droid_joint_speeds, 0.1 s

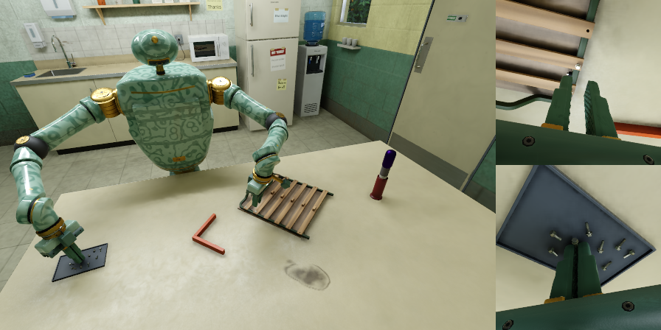R joints 80 52 -85 76 -113 76 123, 583 -341 22, 13 20 -97, -84 54 0, 2. L joints 75 43 -64 79 121 -119 -65, 549 278 82, -14 -12 -98, 67 -75 0, 15. Torso joints 257. Base. Camera 1193 99 692, -81 19 -55, 25 97 -3

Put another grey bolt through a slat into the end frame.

[0.11, 0.08, 0.00, 0.29, 0.01, 0.03, -0.42, 0.96, 0.00, 0.00, 0.00, 0.00, 0.00, 0.00, 0.00, 0.86, 0.000, 0.000, 0.000, 0.00]
